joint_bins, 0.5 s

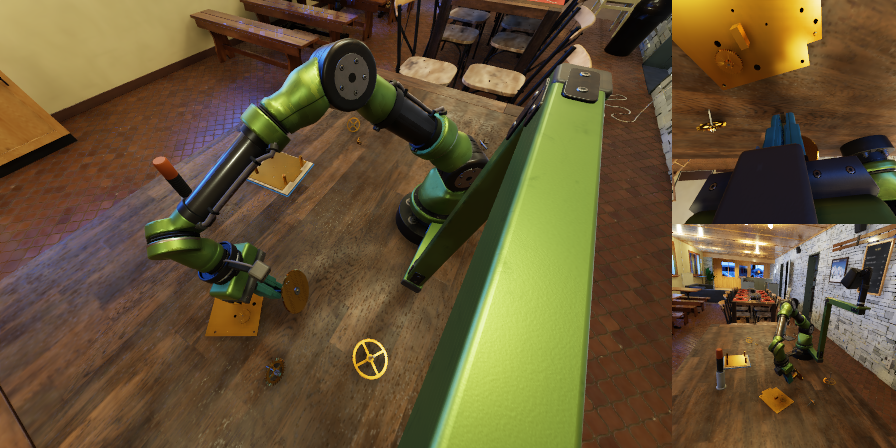R joints -39 50 29 76 -36 95 11, 206 393 66, -38 -19 -90, 43 -90 1, 7. Camera 19 441 534, 30 -46 -83, -84 -55 0

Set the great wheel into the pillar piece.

161 104 122 170 170 84 173 0
